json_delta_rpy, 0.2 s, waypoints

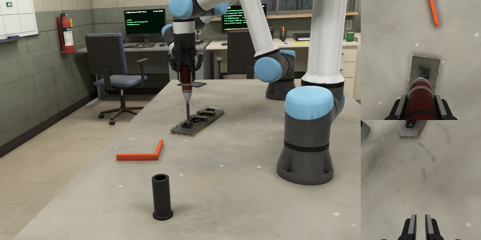R 516 -426 113, -45 44 -78, 89 13 -44, 12. L 435 116 218, 0 -1 -100, 98 -17 0, 36. Camera 209 1367 463, 19 -93 -31, -98 -18 -5

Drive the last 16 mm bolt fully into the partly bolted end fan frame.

{"right": {"position": {"x": -0.7, "y": -51.6, "z": -8.2}, "rotation": {"roll": -8.2, "pitch": -2.6, "yaw": -4.3}}, "left": {"position": {"x": -0.2, "y": -0.3, "z": 0.6}, "rotation": {"roll": 0.1, "pitch": 0.0, "yaw": 0.0}, "grip": 0.31}}
